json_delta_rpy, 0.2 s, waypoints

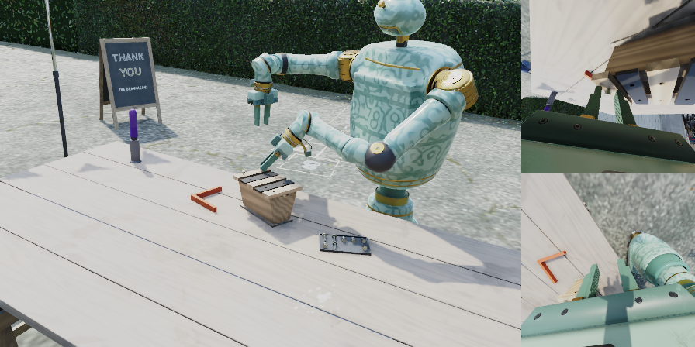R 418 -309 236, 0 0 -100, -99 -17 0, 34. L 507 -122 139, 56 -32 -76, 50 87 0, 24. Base. Camera 1235 1123 692, -46 -80 -38, -87 48 4

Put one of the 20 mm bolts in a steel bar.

{"right": {"position": {"x": -0.1, "y": 0.1, "z": 0.1}}, "left": {"position": {"x": -1.5, "y": 5.7, "z": 9.5}, "rotation": {"roll": 1.0, "pitch": 0.0, "yaw": -0.5}}}
